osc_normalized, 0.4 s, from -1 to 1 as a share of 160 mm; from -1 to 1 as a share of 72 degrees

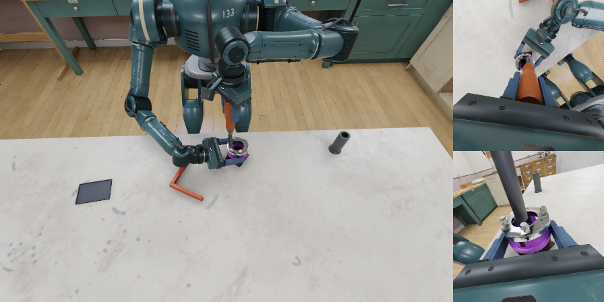R 424 86 47, -23 95 -22, 97 24 0, 80. L 434 59 253, -1 0 -100, -82 -58 1, 34. Base. Camera 882 43 724, -56 0 -83, 2 100 -1

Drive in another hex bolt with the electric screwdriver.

[0.000, 0.000, 0.000, 0.000, 0.000, 0.000, -0.27, -0.005, 0.001, -0.031, 0.000, 0.000, 0.000, 0.98, 0.000, 0.000, 0.000]
